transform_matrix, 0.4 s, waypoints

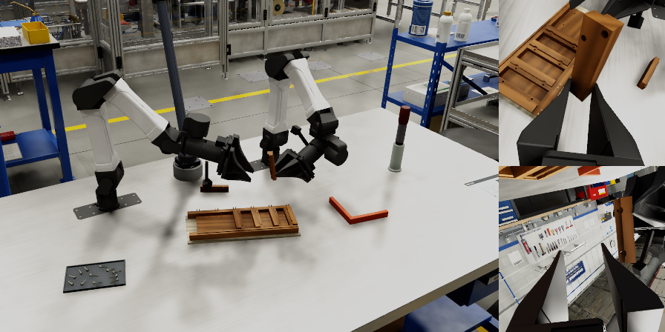R 316 48 142, 63 75 -21, -75 65 8, 44. L 310 149 122, 2 -85 -52, -100 -1 -1, 26. Camera 1417 -640 873, -75 47 -48, 52 85 2
right matrix: -0.193 -0.754 0.628 0.316 -0.107 0.653 0.750 0.048 -0.975 0.077 -0.207 0.142; gripper: 0.044
left matrix: -0.004 -1.000 0.019 0.310 -0.525 -0.014 -0.851 0.149 0.851 -0.013 -0.525 0.122; gripper: 0.026

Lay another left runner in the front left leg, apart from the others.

right matrix: -0.158 -0.812 0.562 0.285 -0.009 0.570 0.821 0.090 -0.987 0.125 -0.097 0.156; gripper: 0.048
left matrix: -0.004 -1.000 0.019 0.309 -0.525 -0.014 -0.851 0.147 0.851 -0.013 -0.525 0.122; gripper: 0.016
